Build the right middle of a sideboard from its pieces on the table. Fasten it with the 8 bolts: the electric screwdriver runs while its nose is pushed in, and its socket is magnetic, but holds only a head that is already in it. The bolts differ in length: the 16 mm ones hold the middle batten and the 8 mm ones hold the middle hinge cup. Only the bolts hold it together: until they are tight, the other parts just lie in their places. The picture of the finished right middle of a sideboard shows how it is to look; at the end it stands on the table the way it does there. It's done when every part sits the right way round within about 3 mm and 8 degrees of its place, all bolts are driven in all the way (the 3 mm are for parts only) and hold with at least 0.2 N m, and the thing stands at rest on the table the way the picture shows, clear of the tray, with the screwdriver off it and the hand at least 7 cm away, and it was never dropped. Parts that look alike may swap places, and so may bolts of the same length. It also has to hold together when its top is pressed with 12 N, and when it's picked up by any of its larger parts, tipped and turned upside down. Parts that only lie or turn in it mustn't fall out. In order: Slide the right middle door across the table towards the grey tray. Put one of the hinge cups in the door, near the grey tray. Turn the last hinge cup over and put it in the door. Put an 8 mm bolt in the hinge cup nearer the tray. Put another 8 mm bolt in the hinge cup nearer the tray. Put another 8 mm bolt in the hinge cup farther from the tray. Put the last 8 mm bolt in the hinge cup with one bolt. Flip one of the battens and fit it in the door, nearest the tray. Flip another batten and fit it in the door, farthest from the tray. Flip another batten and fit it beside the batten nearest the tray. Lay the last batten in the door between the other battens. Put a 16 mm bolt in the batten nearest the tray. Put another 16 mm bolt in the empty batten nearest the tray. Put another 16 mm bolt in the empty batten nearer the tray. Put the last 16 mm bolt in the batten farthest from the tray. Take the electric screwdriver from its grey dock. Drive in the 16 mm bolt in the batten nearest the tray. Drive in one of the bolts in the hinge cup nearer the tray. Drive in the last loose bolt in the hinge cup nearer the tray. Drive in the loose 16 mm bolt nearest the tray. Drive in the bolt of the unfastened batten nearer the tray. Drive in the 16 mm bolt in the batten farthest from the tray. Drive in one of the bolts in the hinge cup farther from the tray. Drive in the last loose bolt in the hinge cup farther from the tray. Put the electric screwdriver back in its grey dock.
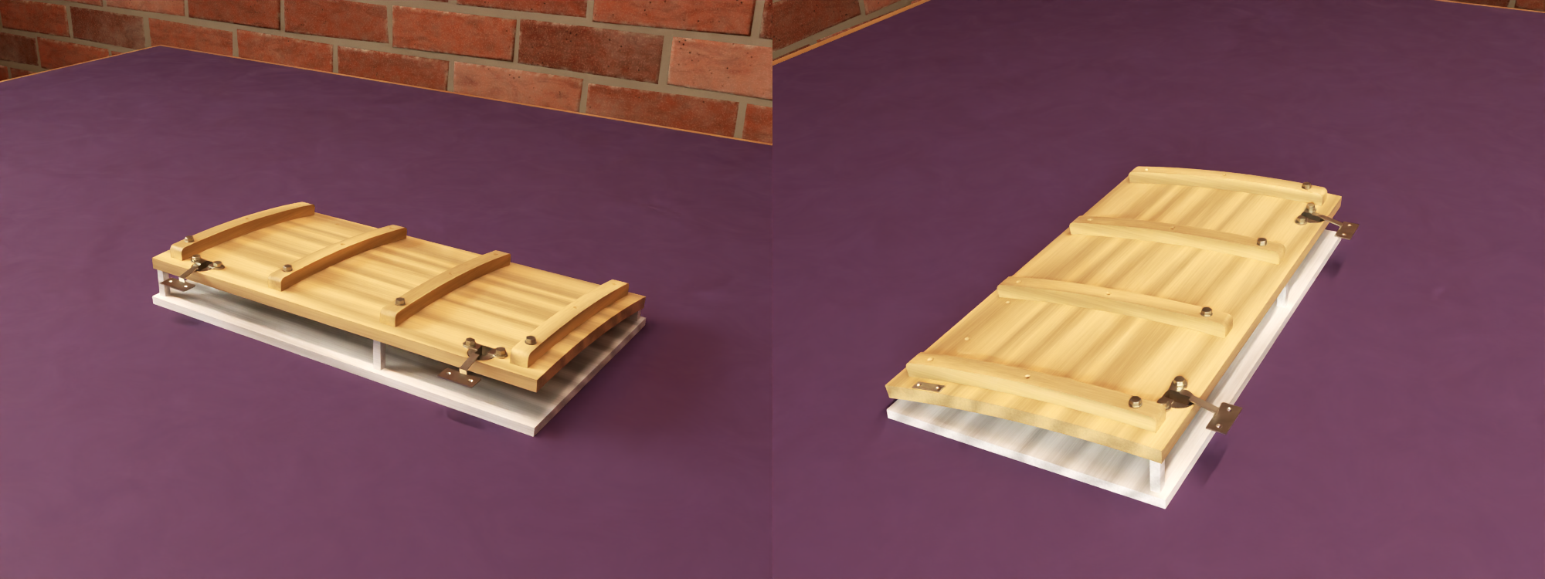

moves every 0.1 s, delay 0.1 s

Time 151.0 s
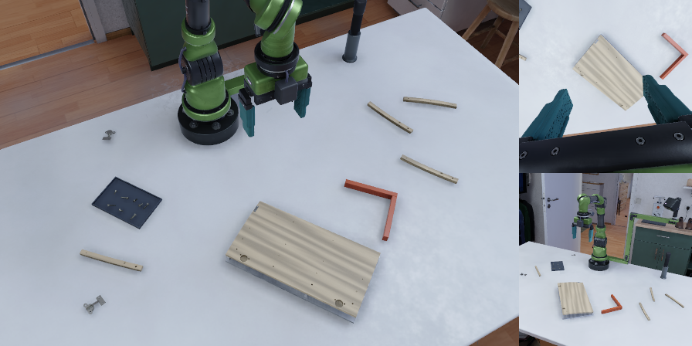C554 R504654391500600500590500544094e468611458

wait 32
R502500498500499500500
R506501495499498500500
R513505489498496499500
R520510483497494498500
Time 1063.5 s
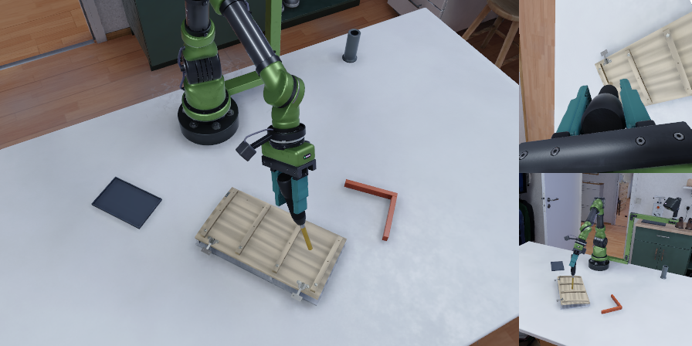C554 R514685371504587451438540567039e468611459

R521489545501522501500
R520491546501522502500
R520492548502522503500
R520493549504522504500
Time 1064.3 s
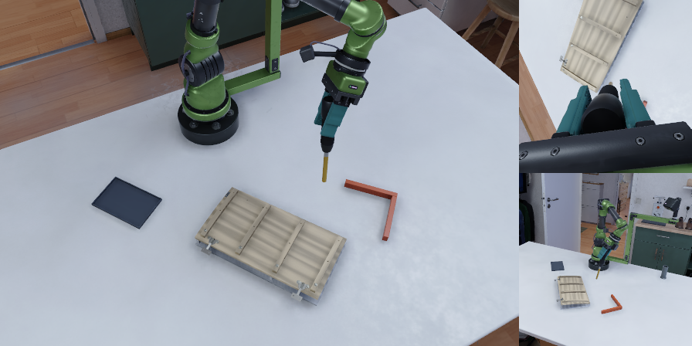C554 R533677413467588467492532595039e481613456

R522495550506523503500
R522495550506523502500
R522496550506523502500
R523496552506523502500
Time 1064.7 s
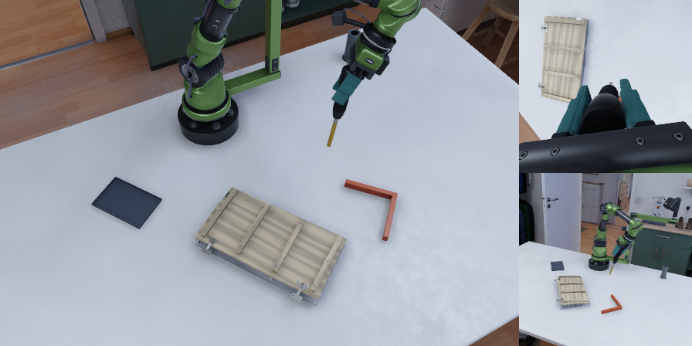C554 R542675435455589488524525594039e493618453

R525496553506523502500
R525497552507523501500
R524498551507523500500
R524497551506523499500
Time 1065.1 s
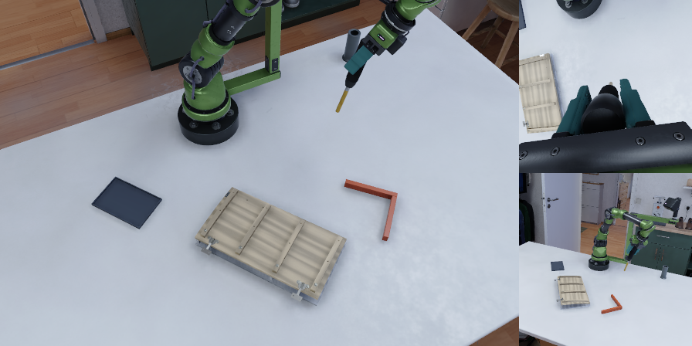C554 R553673457454588513555518581039e503624455

R525498551506523499500
R526499551507523499500
R526501551507523499500
R525501550506521498500
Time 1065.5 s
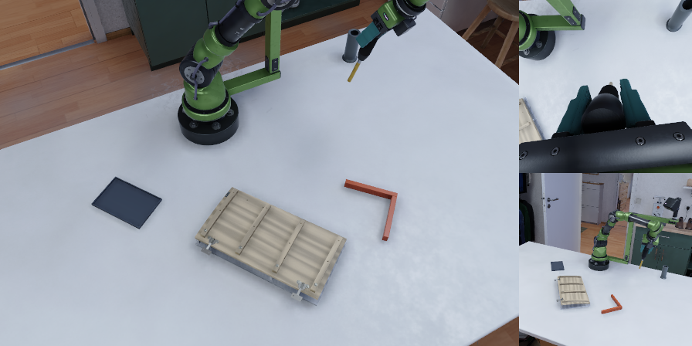C554 R564673480463586535580511559039e508627458

R524502549506518497500
R521504545505515497500
R518506542505511498500
R514507537504506498500e508506506
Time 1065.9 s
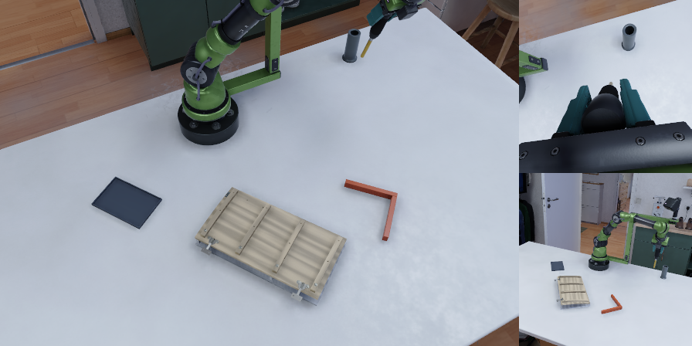C554 R574674500476584548593505537039e511628464

R510507533503503498500
R505506530e506505502
R500506529502501499500
R495504529e501501501
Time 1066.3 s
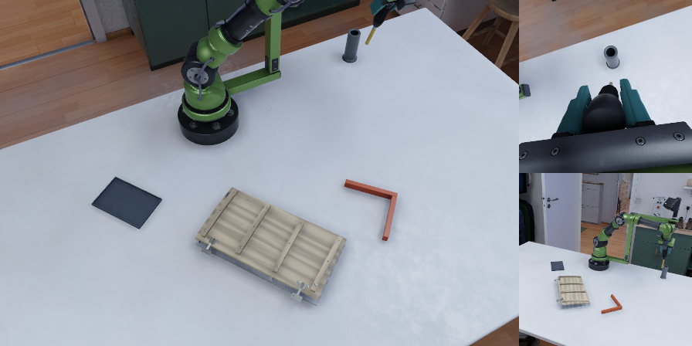C554 R577678515480583552594502534039e514630466

R491502530e501500500
R491502527
R492501524e500500503
R494500518
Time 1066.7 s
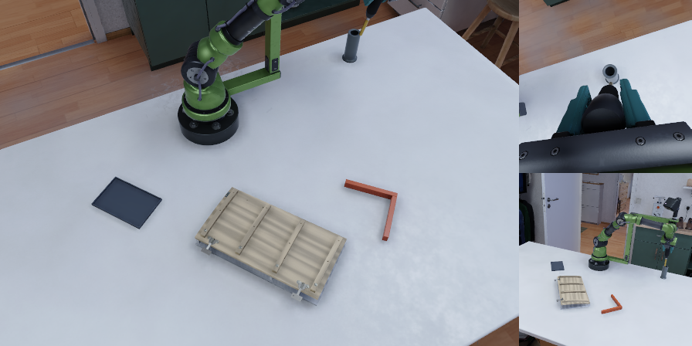C554 R574679528480583553594502533039e514630467

R497500511
hold
R499499501e502502497
hold
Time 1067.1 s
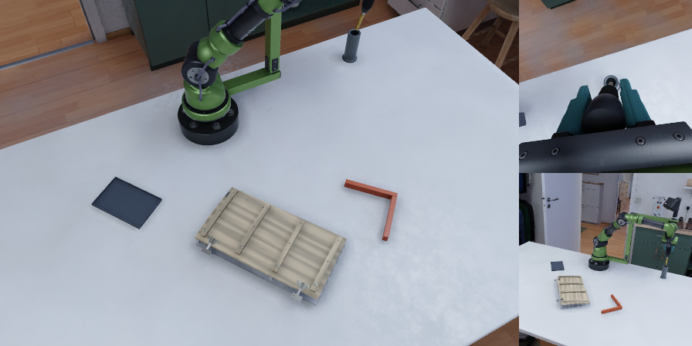C554 R572679532480583553594501533039e514630467

R500500500
hold
hold
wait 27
R500502501
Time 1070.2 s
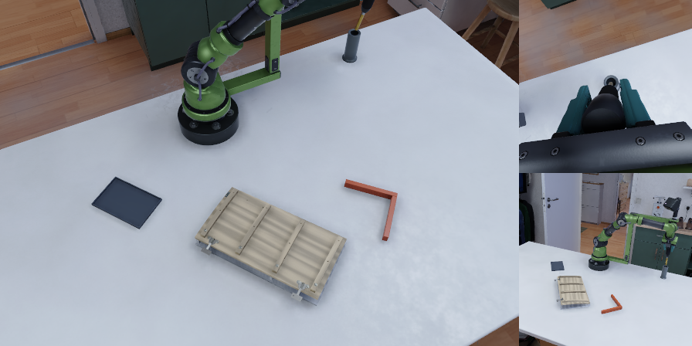C554 R572680532480583553594501533039e514631467

R499506502
R498510504499500500500
R498513506497500500500
R497516509495500498500
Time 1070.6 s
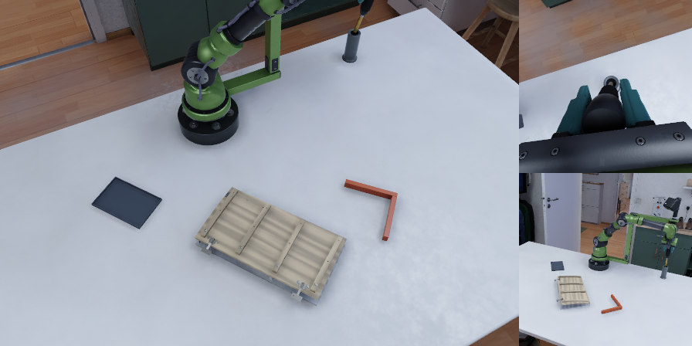C554 R572684534480584551594502533039e515631468

R496518511493500497500
R497519511492500497500
R497520510491500497500
R497522508493500497500
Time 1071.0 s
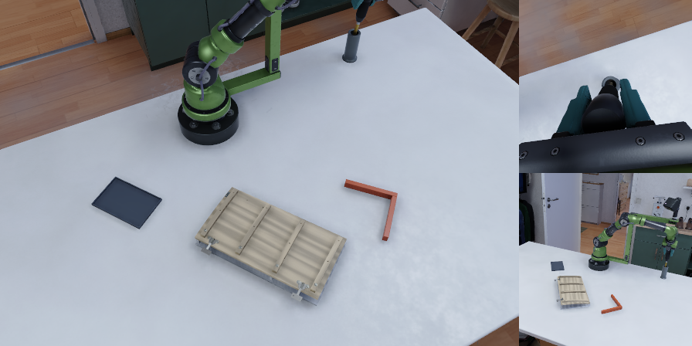C554 R570693539484590540594502533038e515631473

R497522507495500498500
R498521505495500499500
R498518504495500498500
R498514504496500498500
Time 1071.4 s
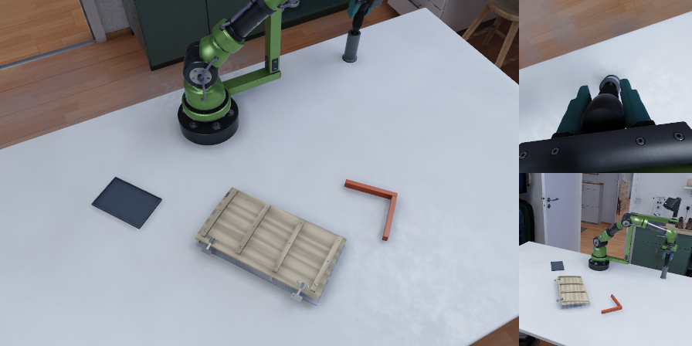C554 R569703541487594533594502533039e517633476

R499510504496500499500
R499508502497500499500
R500505501
R500502500499500500500
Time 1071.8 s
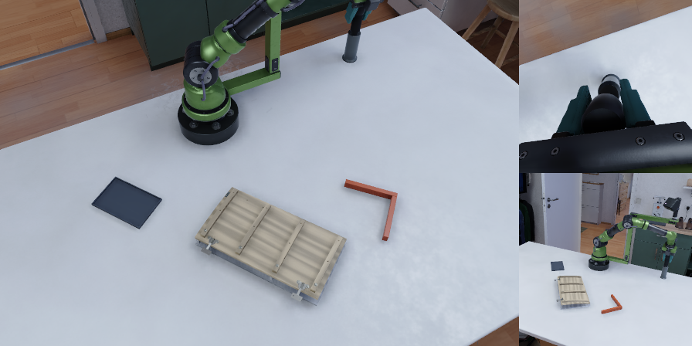C554 R569706542488595529594502533038e518635476

hold
hold
hold
Re503503496
R500502500500500500517
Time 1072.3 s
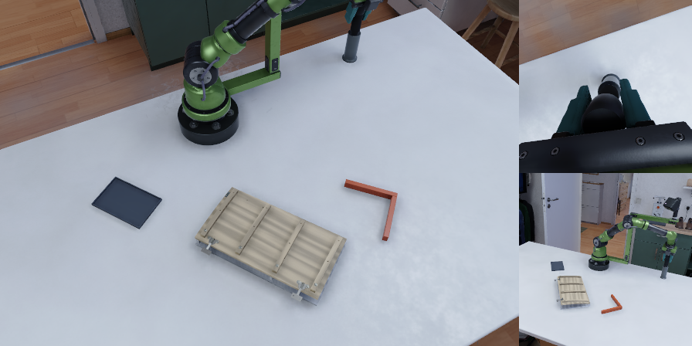C554 R569706542488595528594502533038e519636475

hold
hold
hold
hold
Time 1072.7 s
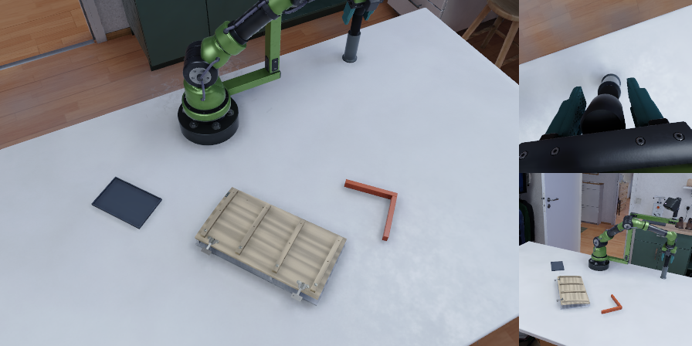C554 R569707542488595528594502533055e519636475

hold
R500499499501500500505
R501496498502500500500
R502491496503500500506
R503486493505500500500
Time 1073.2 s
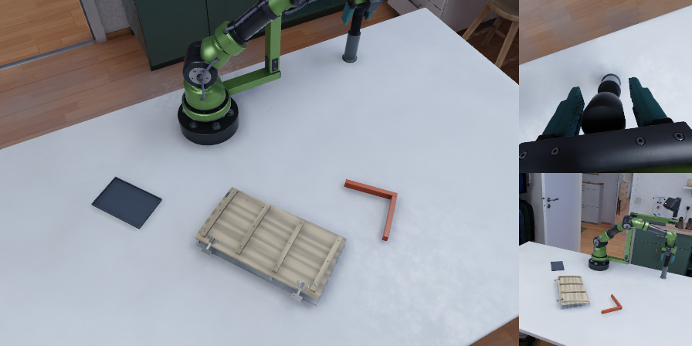C554 R569705542488595530594501533066e519635473

R505483488506500501500
R506481484506500502500
R506481480505500502503
R507485474503500501500
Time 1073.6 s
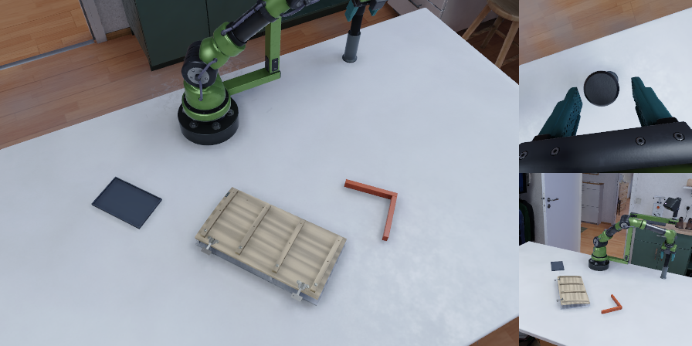C554 R571698536487591538594500533070e517633467

R508489468
R508492464499500500500
R508493462497500499500
R509494462497500499500
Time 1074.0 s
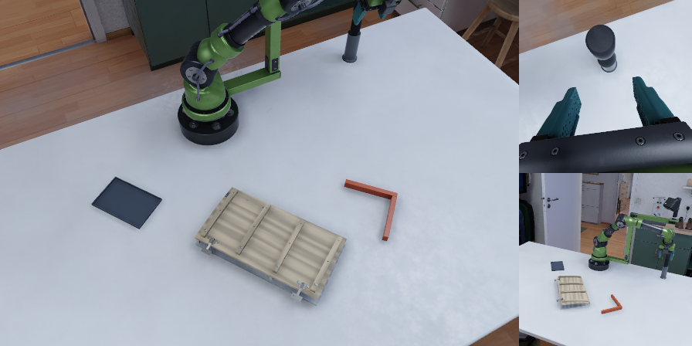C554 R575693521487591539595500533069e514631461

R508495464497500499500
R506495472
R504497482498500500500
R502499491
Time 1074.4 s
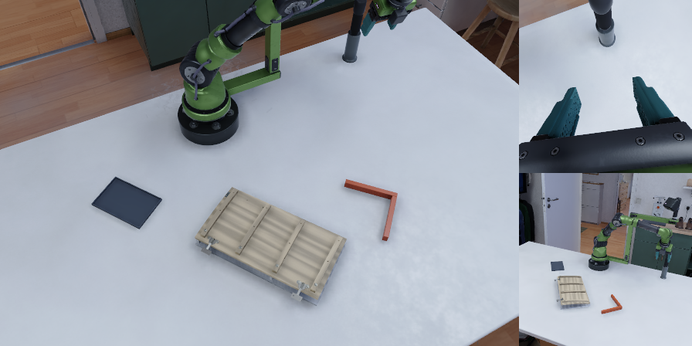C554 R578690507488593536595500533069e513631457

hold
hold
hold
Re495493514
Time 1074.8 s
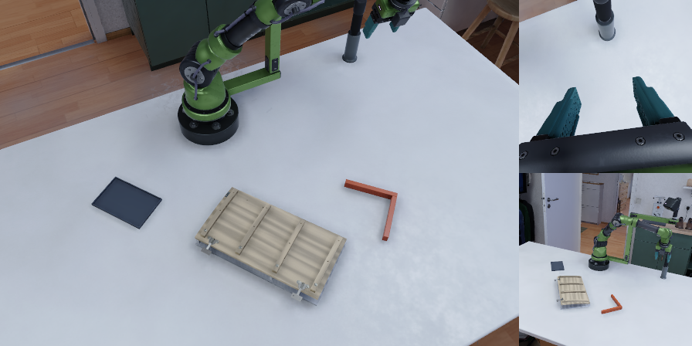C554 R578690506488593535595500533069e513631457

hold
hold
hold
hold
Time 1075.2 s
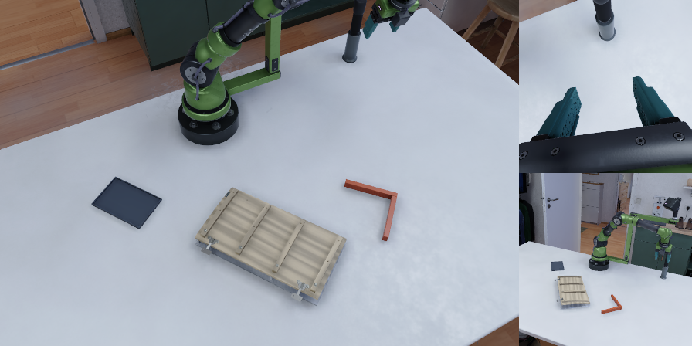C554 R578690506488593535595500533069e512629461

hold
hold
hold
hold
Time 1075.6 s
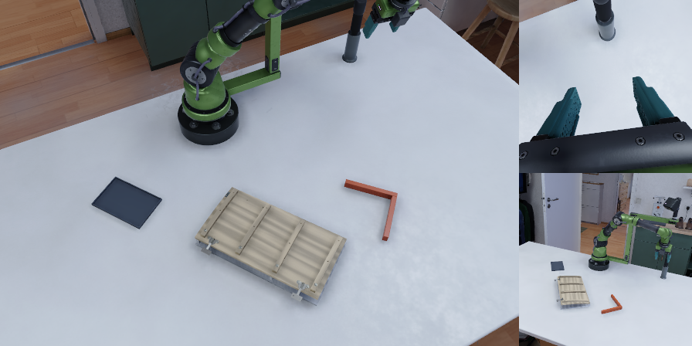C554 R578690506488593535595500533069e512629461

hold
hold
hold
hold
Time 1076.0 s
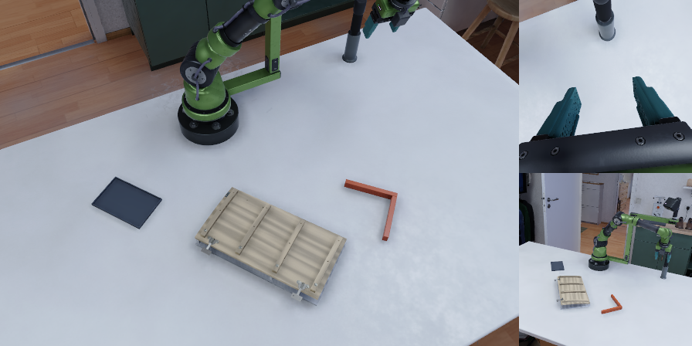C554 R578690506488593535595500533069e512629461

done
